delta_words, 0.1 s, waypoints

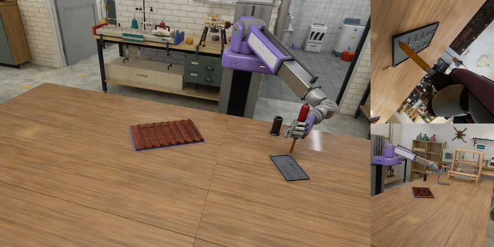R 426 535 867, -99 11 9, -7 21 -98, 0, tips 36 64 103, 19 31 74, 5 29 74, -8 26 68, -20 28 66. Base. Camera 663, 3 52 86, 100 -5 0

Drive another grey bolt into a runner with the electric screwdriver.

R right 0 tipaway 0t499502499i500498492m500500500r500500498l503501487 B500500500
